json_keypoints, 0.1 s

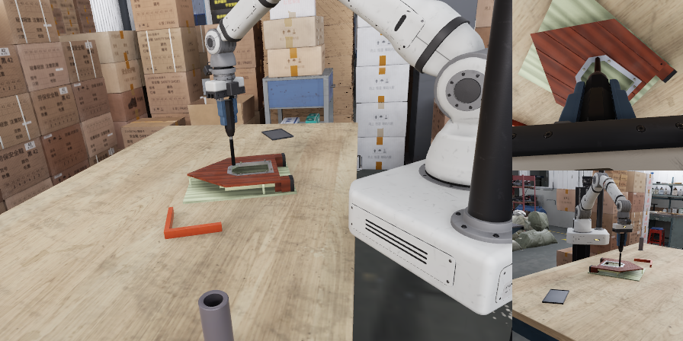R 684 214 188, 0 0 -100, 28 -96 0, 30. Base. Camera -352 619 427, 85 -40 -34, -45 -89 -8
{"arm": {"points": [683.5, 213.6, 308.0, 676.8, 237.6, 188.0, 690.8, 189.9, 188.0]}, "base": [0.0, 0.0, 0.000]}

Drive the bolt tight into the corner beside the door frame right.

{"arm": {"points": [683.5, 213.5, 303.7, 680.9, 223.3, 183.7, 686.5, 204.1, 183.7]}, "base": [0.1, 0.0, 0.000]}
